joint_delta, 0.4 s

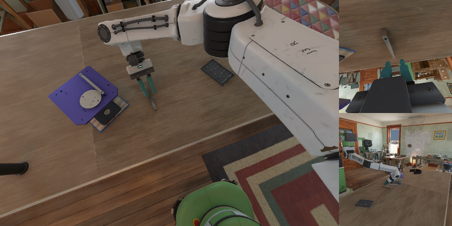R joints 10 80 -104 64 121 -104 50, 783 161 61, -71 -7 -70, 9 -100 1, 26. Torso joints 381. Base. Head -20 68. Camera 495 176 516, 34 -13 -93, -34 -94 0

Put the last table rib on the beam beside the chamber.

R486485497476490507481500 B500500500 E499500
